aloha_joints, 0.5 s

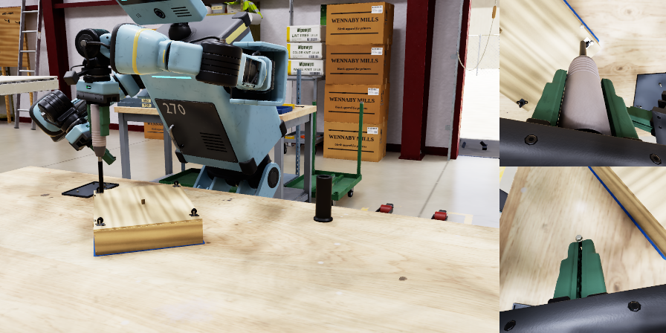R joints 83 28 -57 106 98 -84 125, 407 -12 876, -36 60 -72, 85 53 2, 2. L joints 126 27 -84 97 97 -96 70, 509 93 981, 0 -4 -100, -1 -100 4, 34. Torso joints 372. Base. Camera 1254 1145 1168, -77 -60 -22, -61 79 -1
[2.197, 0.474, -1.460, 1.688, 1.699, -1.677, 1.222, 0.31, 1.452, 0.493, -0.999, 1.844, 1.714, -1.460, 2.184, 0.01, 0.372, 0.000, 0.000, 0.000]

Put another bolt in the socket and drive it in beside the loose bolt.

[2.196, 0.474, -1.461, 1.689, 1.696, -1.676, 1.222, 0.01, 1.450, 0.496, -0.998, 1.852, 1.705, -1.449, 2.224, 0.00, 0.372, 0.000, 0.000, 0.000]
